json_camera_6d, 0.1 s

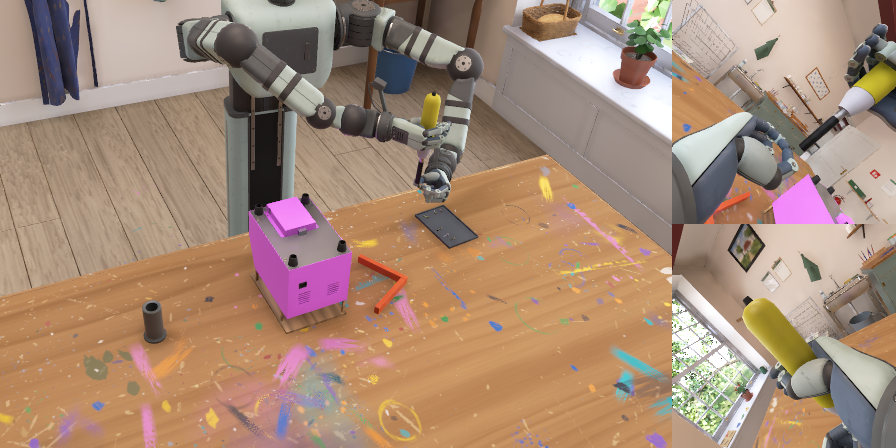R 235 -207 1596, 93 -20 30, 35 62 -70, 0, tips 11 46 97, 18 40 104, 3 36 102, -10 36 100. L 185 -80 1681, -78 15 -61, -58 -54 61, 0, tips 15 -34 90, 16 -44 91, 5 -38 53, -9 -36 47. Base. Camera 1218, 7 -77 -63
{"right": {"position": [0.235, -0.207, 1.596], "rotation": [0.047, -0.758, -0.651, 0.352, 0.622, -0.699], "gripper": 0.000, "thumb": [0.011, 0.046, 0.097], "index": [0.018, 0.040, 0.104], "middle": [0.003, 0.036, 0.102], "ring": [-0.010, 0.036, 0.100]}, "left": {"position": [0.185, -0.080, 1.681], "rotation": [0.238, -0.828, -0.508, -0.581, -0.541, 0.608], "gripper": 0.000, "thumb": [0.015, -0.034, 0.090], "index": [0.016, -0.044, 0.091], "middle": [0.005, -0.038, 0.053], "ring": [-0.009, -0.036, 0.047]}, "base": [0.000, 0.000, 0.000]}

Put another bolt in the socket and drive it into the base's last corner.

{"right": {"position": [0.243, -0.208, 1.599], "rotation": [0.051, -0.758, -0.650, 0.352, 0.623, -0.699], "gripper": 0.000, "thumb": [0.017, 0.064, 0.086], "index": [0.015, 0.023, 0.094], "middle": [0.005, 0.032, 0.100], "ring": [-0.010, 0.035, 0.100]}, "left": {"position": [0.185, -0.080, 1.681], "rotation": [0.238, -0.828, -0.508, -0.581, -0.540, 0.608], "gripper": 0.000, "thumb": [0.015, -0.038, 0.089], "index": [0.017, -0.039, 0.087], "middle": [0.005, -0.037, 0.053], "ring": [-0.009, -0.035, 0.047]}, "base": [0.000, 0.000, 0.000]}
